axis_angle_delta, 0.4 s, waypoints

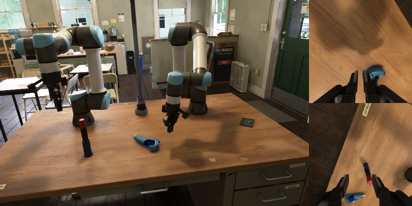R 553 -398 330, 1 0 -100, -91 -41 -1, 54. L 485 121 118, -1 -10 -99, 71 -71 6, 12. Camera 1472 -83 659, -92 12 -37, 14 99 -4

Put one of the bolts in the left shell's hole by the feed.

right position: 0.0 0.0 0.0; rotation: -0.89 0.44 -0.10 0.1
left position: 3.4 14.9 0.9; rotation: -0.02 -0.17 -0.99 27.1
